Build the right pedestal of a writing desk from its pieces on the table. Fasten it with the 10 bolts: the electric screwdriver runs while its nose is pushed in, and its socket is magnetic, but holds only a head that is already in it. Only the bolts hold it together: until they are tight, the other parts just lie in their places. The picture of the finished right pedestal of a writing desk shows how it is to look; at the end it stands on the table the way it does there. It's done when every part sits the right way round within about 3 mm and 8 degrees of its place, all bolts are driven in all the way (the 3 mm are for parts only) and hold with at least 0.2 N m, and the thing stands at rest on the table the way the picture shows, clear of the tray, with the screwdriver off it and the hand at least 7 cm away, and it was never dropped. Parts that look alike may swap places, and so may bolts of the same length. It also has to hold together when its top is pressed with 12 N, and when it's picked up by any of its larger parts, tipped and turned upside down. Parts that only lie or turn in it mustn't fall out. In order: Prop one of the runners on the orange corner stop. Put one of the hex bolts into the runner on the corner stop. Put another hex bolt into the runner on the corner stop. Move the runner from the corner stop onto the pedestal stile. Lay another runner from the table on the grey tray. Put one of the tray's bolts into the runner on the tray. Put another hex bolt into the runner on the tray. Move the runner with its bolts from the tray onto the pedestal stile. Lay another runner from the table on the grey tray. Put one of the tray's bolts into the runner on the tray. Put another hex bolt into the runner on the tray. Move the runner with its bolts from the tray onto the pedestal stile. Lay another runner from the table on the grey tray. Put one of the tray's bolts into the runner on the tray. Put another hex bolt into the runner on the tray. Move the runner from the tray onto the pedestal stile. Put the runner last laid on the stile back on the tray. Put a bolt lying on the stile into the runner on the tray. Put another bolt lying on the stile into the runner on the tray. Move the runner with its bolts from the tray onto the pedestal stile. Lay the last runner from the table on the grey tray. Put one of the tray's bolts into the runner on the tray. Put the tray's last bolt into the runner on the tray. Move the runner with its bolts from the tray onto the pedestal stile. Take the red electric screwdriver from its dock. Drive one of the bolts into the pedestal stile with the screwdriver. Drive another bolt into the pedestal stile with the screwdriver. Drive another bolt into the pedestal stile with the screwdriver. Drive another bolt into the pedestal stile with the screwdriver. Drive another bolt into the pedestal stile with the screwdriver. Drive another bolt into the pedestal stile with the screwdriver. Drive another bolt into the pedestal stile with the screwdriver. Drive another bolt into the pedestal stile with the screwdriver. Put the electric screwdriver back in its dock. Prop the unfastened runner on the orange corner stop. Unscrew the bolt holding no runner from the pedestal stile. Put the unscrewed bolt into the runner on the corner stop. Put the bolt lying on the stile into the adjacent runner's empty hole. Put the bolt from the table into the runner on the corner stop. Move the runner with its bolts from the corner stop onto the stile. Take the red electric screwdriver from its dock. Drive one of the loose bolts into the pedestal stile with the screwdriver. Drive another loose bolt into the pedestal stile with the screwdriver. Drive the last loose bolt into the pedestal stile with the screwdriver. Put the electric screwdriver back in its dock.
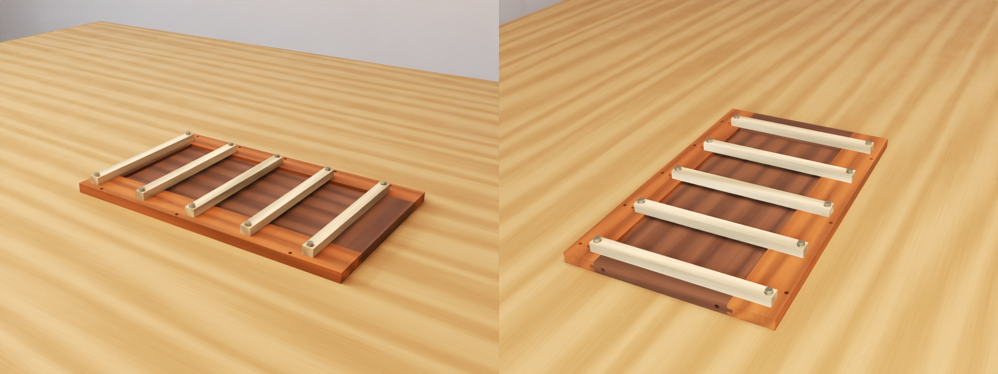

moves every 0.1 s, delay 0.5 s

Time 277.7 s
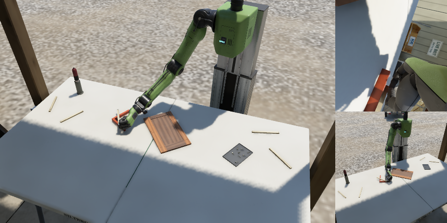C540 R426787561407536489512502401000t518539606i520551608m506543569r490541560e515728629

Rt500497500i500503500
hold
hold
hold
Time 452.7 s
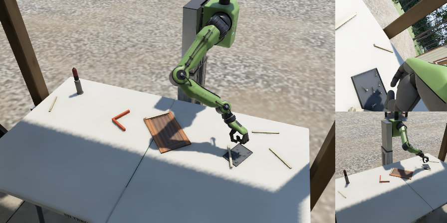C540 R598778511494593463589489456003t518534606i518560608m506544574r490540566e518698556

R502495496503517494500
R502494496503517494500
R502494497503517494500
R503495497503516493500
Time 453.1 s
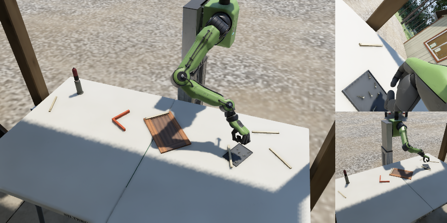C540 R599776510493596471573485433003t518534606i518560608m506544574r490540566e519701557

R502495497502516493500
R502495497502517493500
R502494498502517493500
R502494498502517492500
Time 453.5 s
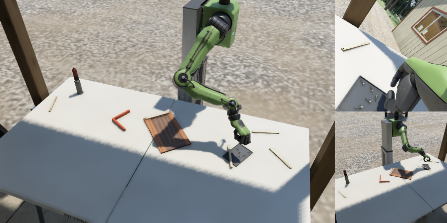C540 R600774509495597477552483416003t518534606i518560608m506544574r490540566e522704558

R502494497502516492500
R502494497501516493500
R502494497501516493500
R502495498501515493500
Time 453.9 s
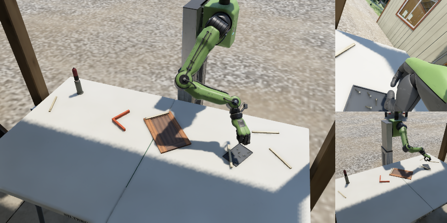C540 R601772508501598482527482405003t518534606i518560608m506544574r490540566e524707559

R501496498501513493500
R500496498500510495500
R500497499500507497500
hold
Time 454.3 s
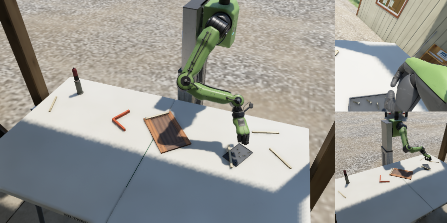C540 R602769506508598483501483401003t518534606i518560608m506544574r490540566e527710559

hold
hold
hold
hold
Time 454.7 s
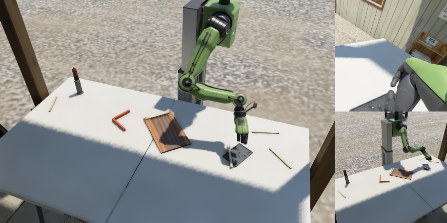C540 R602768506514597482482485403003t518534606i518560608m506544574r490540566e529712560

R500502500
R500507500e500507500
R500515500e500516500
R500522501e500523500
R501527500e500528500
R501529500e500531500
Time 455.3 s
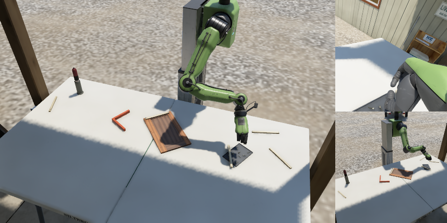C540 R602768506514597482480485403003t518534606i518560608m506544574r490540566e529712560

R500529501e499531499
R500526501e499529497
R500520501e498525496
R501513500e498518496
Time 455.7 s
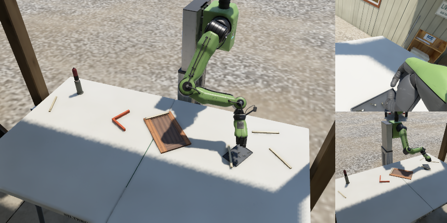C540 R602777505514597483480486403003t518534606i518560608m506544574r490540566e529721560

hold
hold
hold
hold
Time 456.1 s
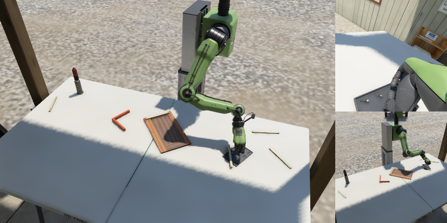C540 R602788506514598483480486403003t518534606i518560608m506544574r490540566e529731560

hold
hold
R500500501
R500500501
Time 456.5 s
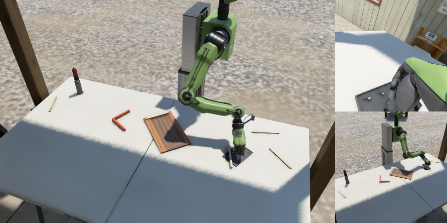C540 R602789505514597482480485403003t518534606i518560608m506544574r490540566e529734559

R499501500
R499502500
hold
hold
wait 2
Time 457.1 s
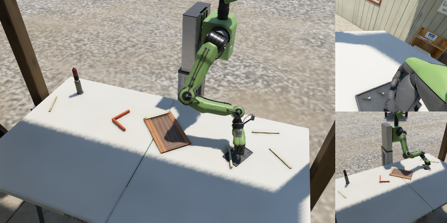C540 R602789506514597482480485403003t518534606i518560608m506544574r490540566e529733560

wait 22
R501501500500500499500
R504503500500498497500
R507506500501497497500
R510509498501498498500
R510510498502499499500
R506508499
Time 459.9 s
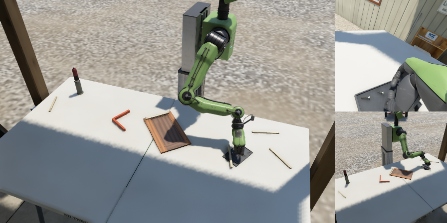C540 R602790505515597482480486403003t518534606i518560608m506544574r490540566e529733560

R501506500
R500503500500500500500
R500501500500500500500
hold
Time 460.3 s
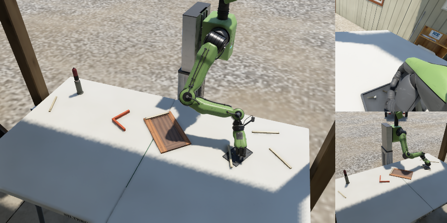C540 R606793505518597485483488402003t518534606i518560608m506544574r490540566e531737562

hold
hold
hold
hold
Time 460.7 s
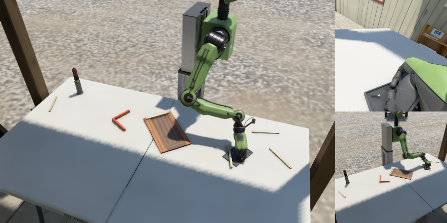C540 R606795505519597486483489402003t518534606i518560608m506544574r490540566e532738562

R500501500
R500502500
hold
R500501500500500500500
hold
R500501501
R500501501
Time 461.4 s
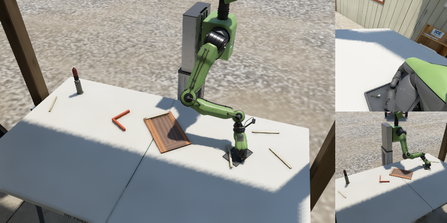C540 R606796505518597486483489402003t518534606i518560608m506544574r490540566e532738563

R500501500
R500502500500500500500
R500500500
Rt500500501
hold
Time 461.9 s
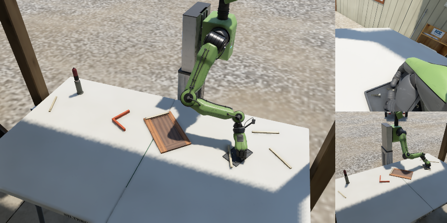C540 R606796505519597486483490402002t518534606i518560608m506544574r490540566e532738563

hold
hold
hold
hold
Rt500499501
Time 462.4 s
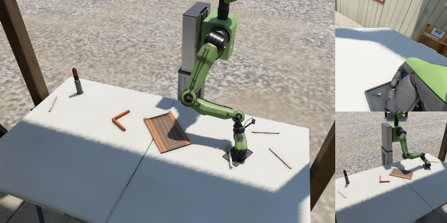C540 R606796505519597486483490402002t518535606i518560608m506544574r490540566e532738563

hold
hold
hold
Rt499499501
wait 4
Rt500501501i500497500
Rt500504500i500495500
Ri500495500
Ri501495500
Ri501495499
Rt500502500
Rt500503500
Rt500500499
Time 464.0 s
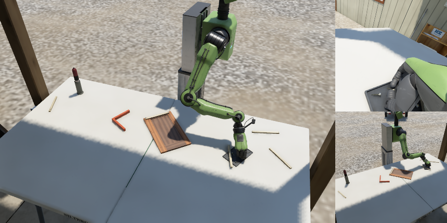C540 R606796505519597486483490402000t517536607i518557608m506544574r490540566e532738563

Rt500501498i500497498m500500498r500500498
Rm500500497r500500497
Rt500502499m500500497
R500500500m500500497r500501498
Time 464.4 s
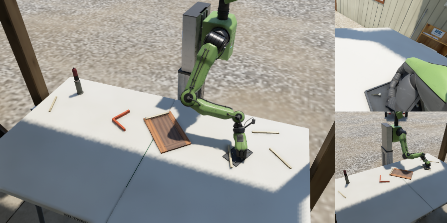C540 R606796505519597486483490402000t518539606i519552608m506544574r490540566e532738563

Rm500500497r500501498
Rr500501498
hold
R500499500
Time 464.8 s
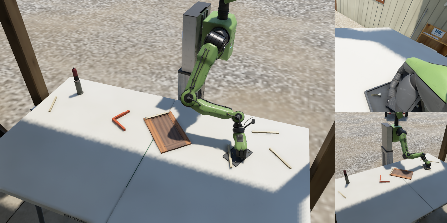C540 R606796505519597486483490402000t517539606i519552608m506544572r490540564e532738563

R500494500499500500500
R500489500498500500500
R500488500
R500489501499501500500
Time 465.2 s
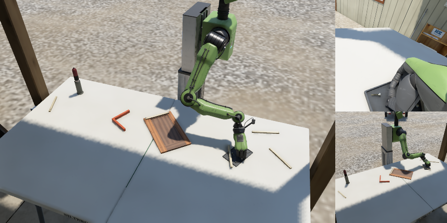C540 R606796505519597486483490402000t517539606i519552608m506544569r490541561e532738563

R500493501499500500500
R500498500
hold
hold
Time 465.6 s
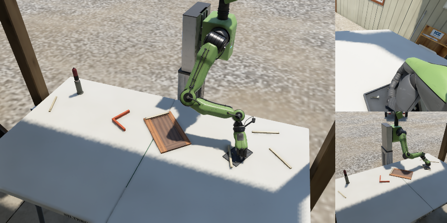C540 R606792505519597484483488402000t517539606i519552608m506544569r490541561e531736561

hold
hold
hold
hold
hold
